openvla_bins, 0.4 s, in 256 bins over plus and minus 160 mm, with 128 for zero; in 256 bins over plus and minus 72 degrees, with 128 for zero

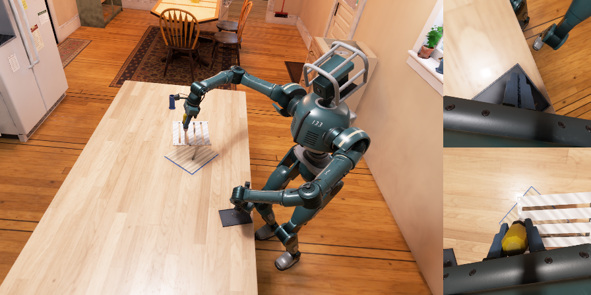R -190 -124 1532, -37 76 53, -28 -63 72, 28. L 114 307 1460, 18 48 86, 80 44 -41, 2. Base. Camera 1180, 9 -76 -64

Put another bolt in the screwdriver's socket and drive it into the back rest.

127 132 131 128 128 128 34 128 128 128 128 128 128 0 128 128 128
